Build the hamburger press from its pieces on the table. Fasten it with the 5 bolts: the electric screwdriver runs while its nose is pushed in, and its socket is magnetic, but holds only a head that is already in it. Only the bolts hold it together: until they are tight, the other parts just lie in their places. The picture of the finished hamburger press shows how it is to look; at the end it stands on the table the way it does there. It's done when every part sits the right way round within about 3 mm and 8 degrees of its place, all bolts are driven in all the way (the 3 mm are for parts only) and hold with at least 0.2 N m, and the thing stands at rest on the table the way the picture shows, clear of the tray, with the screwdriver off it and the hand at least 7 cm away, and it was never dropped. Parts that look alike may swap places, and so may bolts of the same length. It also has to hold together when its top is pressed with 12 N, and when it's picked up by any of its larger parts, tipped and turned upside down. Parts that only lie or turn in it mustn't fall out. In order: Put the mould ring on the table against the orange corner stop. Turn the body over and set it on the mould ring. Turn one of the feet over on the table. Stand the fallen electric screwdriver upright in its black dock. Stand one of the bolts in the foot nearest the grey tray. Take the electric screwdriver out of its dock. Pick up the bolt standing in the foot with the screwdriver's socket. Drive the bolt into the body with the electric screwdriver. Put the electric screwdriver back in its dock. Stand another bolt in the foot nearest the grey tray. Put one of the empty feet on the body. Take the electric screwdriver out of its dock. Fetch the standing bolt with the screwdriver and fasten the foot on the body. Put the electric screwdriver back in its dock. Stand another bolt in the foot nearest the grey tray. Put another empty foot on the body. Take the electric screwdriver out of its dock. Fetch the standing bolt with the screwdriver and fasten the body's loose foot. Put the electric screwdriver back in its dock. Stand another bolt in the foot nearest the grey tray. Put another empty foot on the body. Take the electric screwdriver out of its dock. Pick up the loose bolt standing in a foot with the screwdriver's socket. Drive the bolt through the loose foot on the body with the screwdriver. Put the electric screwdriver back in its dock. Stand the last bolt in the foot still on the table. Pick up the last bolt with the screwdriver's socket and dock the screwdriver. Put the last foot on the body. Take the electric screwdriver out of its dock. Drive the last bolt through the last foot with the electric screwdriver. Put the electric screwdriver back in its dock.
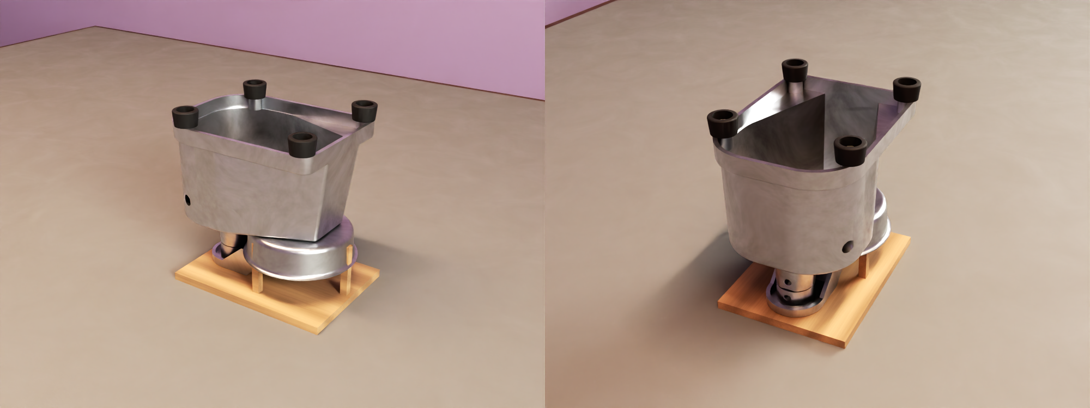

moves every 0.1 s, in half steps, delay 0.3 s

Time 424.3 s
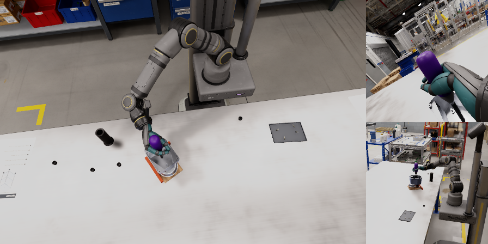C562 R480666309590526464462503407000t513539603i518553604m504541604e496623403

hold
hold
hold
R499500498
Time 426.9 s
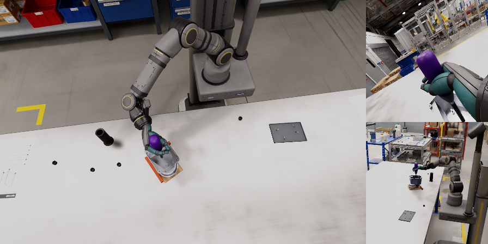C562 R480665309590526465463503407000t513539603i518553604m504541604e497623403

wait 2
R503498501
R505498502
R509498504498500501500
R509498504
hold
R503500501500500500500
hold
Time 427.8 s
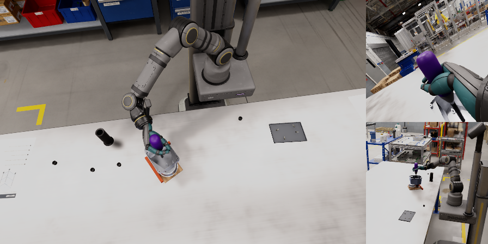C562 R481665310590526464463503407000t513539603i518553604m504541604e497622403

R502502499
R502502499
hold
R501502502
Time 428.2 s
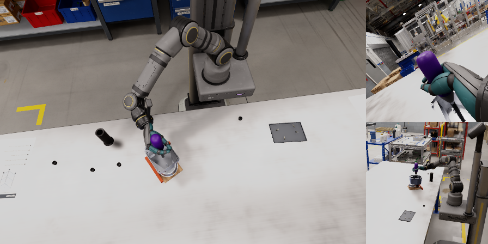C562 R481665310590525464463503407000t513539603i518553604m504541604e497622404

R501502502
hold
R500502500
R500504500
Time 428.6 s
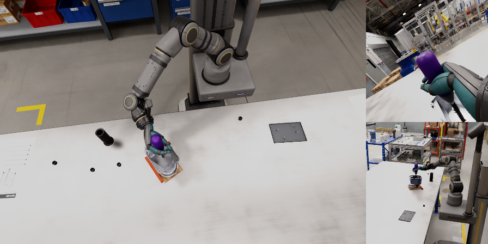C562 R481666310590525464463503407000t513539603i518553604m504541604e497622404

Rt499505498
R500498500
hold
Rt499504499m500497498
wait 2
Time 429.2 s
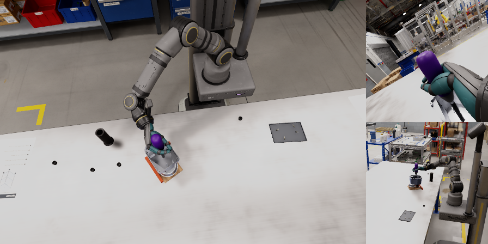C562 R481666310590526464463502407000t514539603i518553604m504541604e497622404

Rm500498499
hold
R502500499
R502504499
R502508499499500498500
R500510500
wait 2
R500504500500500500500
